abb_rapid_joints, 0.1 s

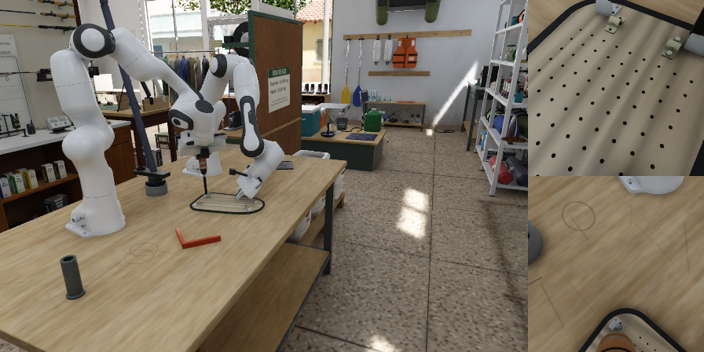R joints 28 -7 29 150 57 44 54, 250 32 197, -38 40 -83, 69 72 3, 33. L joints 15 32 14 129 47 50 26, 404 59 25, -53 -47 -71, -64 77 -2, 0. Camera 1134 -1221 605, -40 86 -32, 91 42 -2
T_ROB_R: MoveAbsJ [27.8,-6.7,28.6,149.7,57.3,44.0,54.1], vmax, fine, tool0;
T_ROB_R: g_MoveTo 32.8;
T_ROB_L: MoveAbsJ [15.0,32.2,13.9,129.2,47.5,49.6,26.1], vmax, fine, tool0;
T_ROB_L: g_MoveTo 0.0;

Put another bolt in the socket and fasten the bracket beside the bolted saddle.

T_ROB_R: MoveAbsJ [27.9,-6.5,28.6,149.8,57.7,43.8,53.7], vmax, fine, tool0;
T_ROB_R: g_MoveTo 22.8;
T_ROB_L: MoveAbsJ [14.9,33.5,13.6,128.1,46.9,50.7,26.9], vmax, fine, tool0;
